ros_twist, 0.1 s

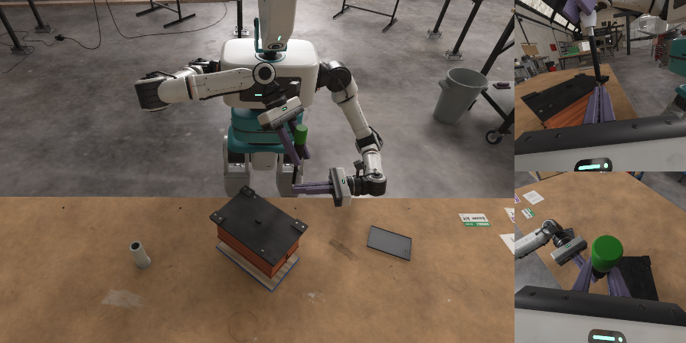R 417 84 1121, 49 44 -75, 66 -75 0, 30. L 407 84 971, 0 -99 -10, -100 1 0, 2. Base. Camera 1087 -64 1767, -69 2 -72, 1 100 2

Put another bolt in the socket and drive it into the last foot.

right_twist: {linear: {x: 0.002, y: 0.000, z: -0.013}, angular: {x: 0.00, y: 0.00, z: 0.00}}
right_gripper: {position: 0.000}
left_twist: {linear: {x: 0.000, y: 0.000, z: 0.000}, angular: {x: 0.00, y: 0.00, z: 0.00}}
left_gripper: {position: 0.000}
cmd_vel: {linear: {x: 0.000, y: 0.000}, angular: {z: 0.00}}
